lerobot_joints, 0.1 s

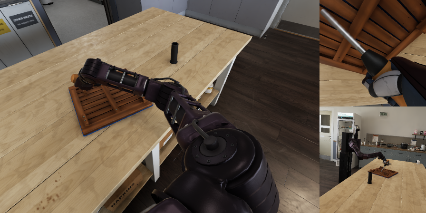R joints 51 39 -43 83 33 -60 -112, 681 -265 878, 93 -35 -15, 4 48 -88, 0, tips 30 51 88, 16 28 66, 4 25 65, -7 22 62, -18 23 63. Torso joints 584. Base. Head -51 50. Camera 101 -62 1301, 41 -50 -77, -77 -63 0
{"j1.pos": 50.9, "j2.pos": 38.7, "j3.pos": -43.1, "j4.pos": 83.5, "j5.pos": 33.4, "j6.pos": -59.9, "j7.pos": -112.1, "grip.pos": 0, "thumb_x.pos": 30.4, "thumb_y.pos": 51.2, "thumb_z.pos": 87.5, "index_x.pos": 16.2, "index_y.pos": 28.3, "index_z.pos": 66.2, "middle_x.pos": 4.2, "middle_y.pos": 25.2, "middle_z.pos": 64.6, "ring_x.pos": -6.9, "ring_y.pos": 21.5, "ring_z.pos": 61.8, "little_x.pos": -17.9, "little_y.pos": 22.6, "little_z.pos": 62.9, "t1.pos": 584.0, "forward.pos": 0.0, "left.pos": 0.0, "turn_left.pos": 0.0, "pan.pos": -50.7, "tilt.pos": 50.0}

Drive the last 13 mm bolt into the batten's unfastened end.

{"j1.pos": 49.5, "j2.pos": 37.9, "j3.pos": -43.6, "j4.pos": 82.9, "j5.pos": 29.8, "j6.pos": -58.4, "j7.pos": -110.3, "grip.pos": 0, "thumb_x.pos": 28.0, "thumb_y.pos": 61.2, "thumb_z.pos": 82.3, "index_x.pos": 16.4, "index_y.pos": 35.8, "index_z.pos": 42.6, "middle_x.pos": 4.5, "middle_y.pos": 38.9, "middle_z.pos": 46.7, "ring_x.pos": -9.1, "ring_y.pos": 34.6, "ring_z.pos": 42.8, "little_x.pos": -19.5, "little_y.pos": 34.6, "little_z.pos": 36.2, "t1.pos": 584.1, "forward.pos": 0.1, "left.pos": 0.2, "turn_left.pos": 0.0, "pan.pos": -50.7, "tilt.pos": 50.0}
